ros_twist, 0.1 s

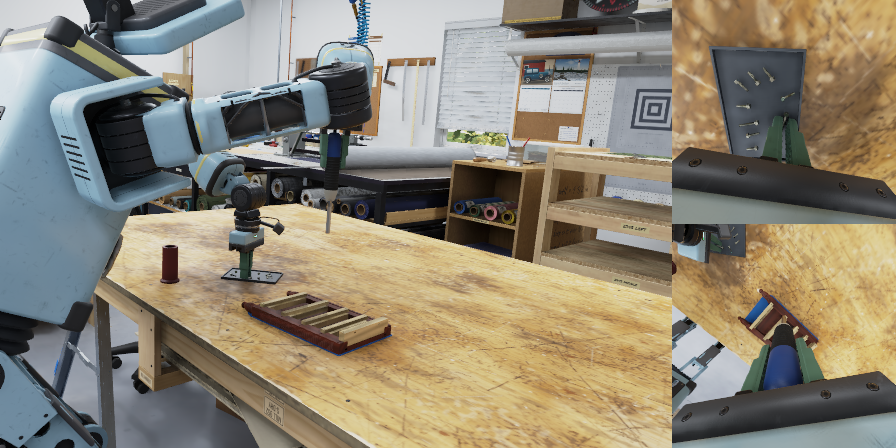R 539 -185 342, -1 0 -100, 87 -49 -1, 32. L 510 99 15, 0 1 -100, -88 -48 -1, 6. Base. Camera -310 -1119 447, 67 72 -19, 74 -67 6

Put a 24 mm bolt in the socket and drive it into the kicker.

right_twist: {linear: {x: 0.000, y: 0.000, z: 0.000}, angular: {x: 0.00, y: 0.00, z: 0.00}}
right_gripper: {position: 0.000}
left_twist: {linear: {x: 0.000, y: 0.000, z: 0.000}, angular: {x: 0.00, y: 0.00, z: 0.00}}
left_gripper: {position: 0.003}
cmd_vel: {linear: {x: 0.000, y: 0.000}, angular: {z: 0.00}}
